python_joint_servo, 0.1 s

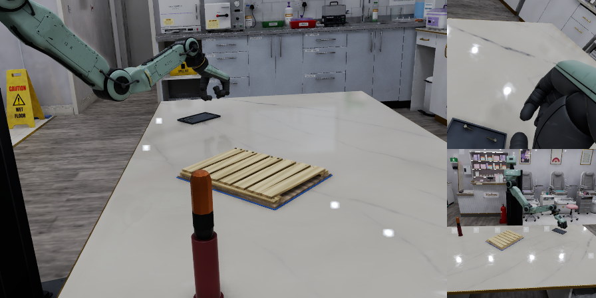R joints -62 40 69 -7 -70 22, 434 679 73, -6 13 -99, 74 68 4, 10, tips 22 34 129, 24 74 131, 8 53 90, -13 48 80. Torso joints 548. Base. Camera 870 -999 445, -23 92 -32, 97 22 -5
arm.servo_j([-1.086, 0.698, 1.211, -0.118, -1.222, 0.389])
arm.gripper.move(0.010)
arm.move_thumb(0.022, 0.034, 0.129)
arm.move_index(0.024, 0.074, 0.131)
arm.move_middle(0.008, 0.053, 0.090)
arm.move_ring(-0.013, 0.048, 0.080)
torso.move(0.548)
base.move(0.000, 0.000, 0.000)

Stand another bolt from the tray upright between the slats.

arm.gripper.move(0.005)
arm.move_thumb(0.022, 0.038, 0.129)
arm.move_index(0.024, 0.069, 0.131)
arm.move_ring(-0.013, 0.048, 0.079)
